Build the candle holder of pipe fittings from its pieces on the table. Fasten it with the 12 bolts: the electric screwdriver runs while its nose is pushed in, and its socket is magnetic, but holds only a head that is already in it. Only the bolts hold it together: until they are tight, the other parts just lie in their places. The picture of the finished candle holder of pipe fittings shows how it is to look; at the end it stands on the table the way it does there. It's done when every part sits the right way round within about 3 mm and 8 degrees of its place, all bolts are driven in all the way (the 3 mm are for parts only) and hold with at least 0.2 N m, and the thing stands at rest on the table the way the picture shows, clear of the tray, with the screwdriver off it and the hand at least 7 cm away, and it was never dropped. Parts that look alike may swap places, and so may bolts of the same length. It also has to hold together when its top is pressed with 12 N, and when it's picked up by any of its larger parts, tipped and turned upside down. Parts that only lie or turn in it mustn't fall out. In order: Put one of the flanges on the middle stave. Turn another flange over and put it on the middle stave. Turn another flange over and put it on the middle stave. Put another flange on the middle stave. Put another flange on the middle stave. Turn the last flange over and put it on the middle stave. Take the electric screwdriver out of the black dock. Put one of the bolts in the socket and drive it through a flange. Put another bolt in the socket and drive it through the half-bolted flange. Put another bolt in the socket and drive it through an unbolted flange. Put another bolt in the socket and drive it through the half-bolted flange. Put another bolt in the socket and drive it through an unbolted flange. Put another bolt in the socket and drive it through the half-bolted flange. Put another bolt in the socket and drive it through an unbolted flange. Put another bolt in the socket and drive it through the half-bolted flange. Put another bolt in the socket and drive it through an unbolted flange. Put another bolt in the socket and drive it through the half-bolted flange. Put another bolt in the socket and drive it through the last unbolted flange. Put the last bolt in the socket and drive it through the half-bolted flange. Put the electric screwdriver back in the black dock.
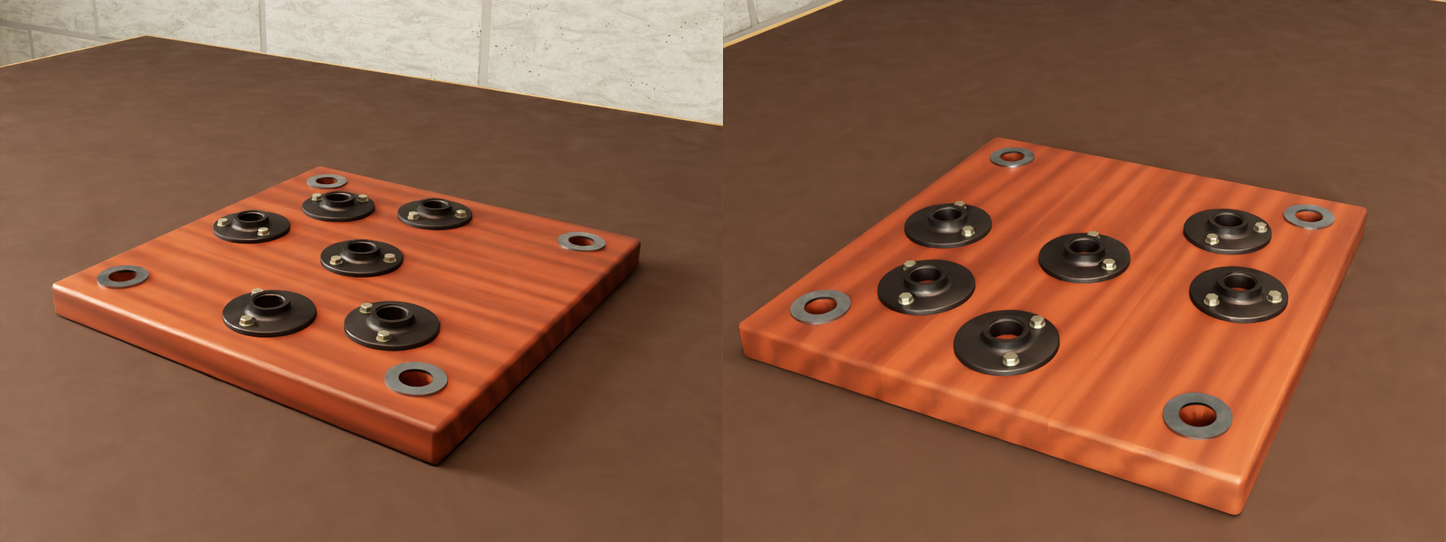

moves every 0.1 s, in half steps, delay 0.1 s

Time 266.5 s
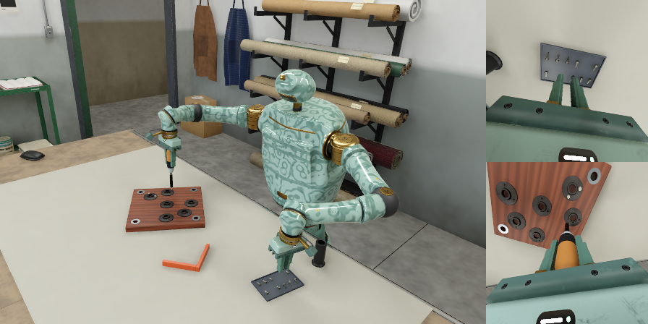C525 R426675616498600499436499577031e447635682 L540702479496600503410498457012e613642493

L510532490
L504524500496500498500
L502518503
L501512502
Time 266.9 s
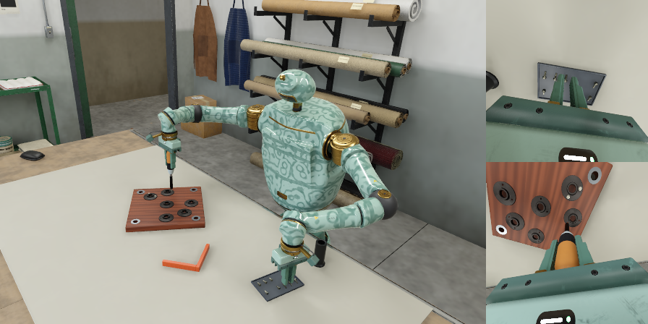C525 R426676616498600499436499577031e448635683 L542709477500600499409500458012e612644493

hold
hold
L501498502
hold
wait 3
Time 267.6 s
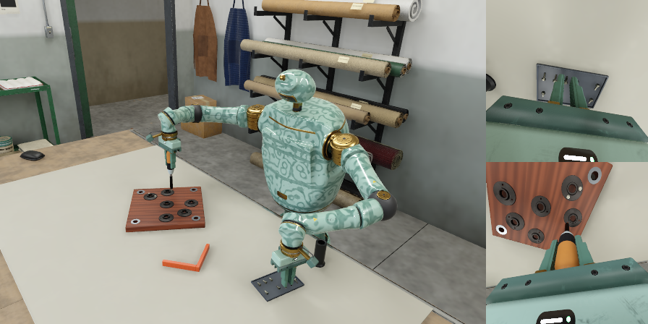C525 R426676616498600499436499577031e448635683 L542710477500600498409500458012e612645493

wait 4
R501500502
R499504503
R499506503
R499506503
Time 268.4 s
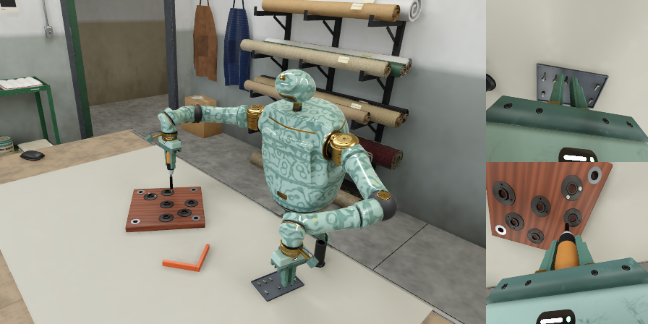C525 R426677616498600499436499577031e448635683 L542710477500600498409500458012e612645493

R501504502
R503504501
R501506502
R501508502
